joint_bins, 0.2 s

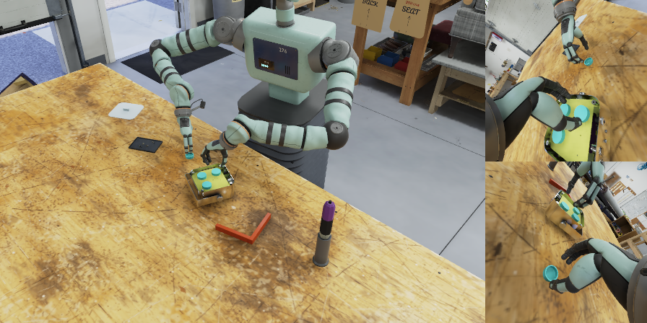R joints 37 69 -53 126 57 -55 46, 412 -188 47, 1 1 -100, 77 64 2, 44, tips 13 11 105, 20 67 105, 5 68 106. L joints 62 36 -55 95 92 -68 3, 485 -3 95, 1 -3 -100, -22 98 -3, 39, tips 13 -13 104, 20 -65 105, 5 -65 106. Torso joints 225. Base. Camera 1424 748 1026, -65 -45 -61, -56 83 0

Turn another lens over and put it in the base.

128 128 128 128 128 128 128 140 128 128 128 128 128 128 128 128 128 125 124 126 121 127 131 123 123 128 128 128 128 128 128 128 128 128 128 128 128 128
